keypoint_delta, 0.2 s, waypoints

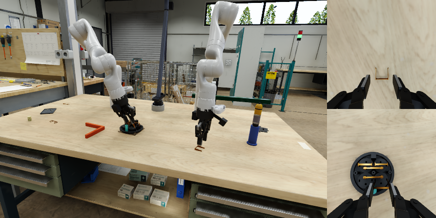R -173 331 883, 29 93 24, 86 -14 -48, 35. L 187 352 731, 0 100 0, -56 0 -83, 50. Camera 410, 1 29 96, 100 -3 0

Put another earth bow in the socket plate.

R505500501500501494484505503
